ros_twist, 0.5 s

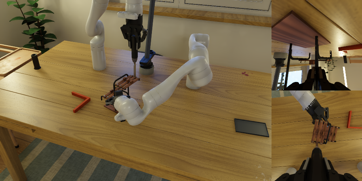R 375 63 365, 0 0 -100, -10 -100 0, 30. L 472 -6 96, -69 -59 -42, 64 -76 0, 6. Camera 1344 449 814, -77 -30 -57, -36 93 -1

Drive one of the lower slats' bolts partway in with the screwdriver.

right_twist: {linear: {x: 0.003, y: 0.009, z: 0.035}, angular: {x: 0.00, y: 0.00, z: 0.00}}
right_gripper: {position: 0.020}
left_twist: {linear: {x: 0.000, y: 0.000, z: 0.000}, angular: {x: 0.00, y: 0.00, z: 0.00}}
left_gripper: {position: 0.000}
